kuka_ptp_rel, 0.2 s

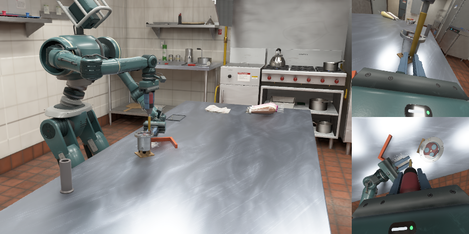R joints 84 31 -85 99 -95 93 -106, 461 -105 213, 2 -1 -100, -12 -99 1, 36. L joints 32 17 -61 70 -47 37 -104, 460 -97 70, 14 -98 -12, -99 -14 0, 14. Torso joints 420. Base. Camera 1095 -1598 553, -31 92 -24, 95 32 1

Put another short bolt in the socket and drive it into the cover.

R: PTP_REL {A1 0.07, A2 0.09, A3 0.09, A4 0.11, A5 0.07, A6 0.00, A7 0.02}
R: GRIP(0.0)
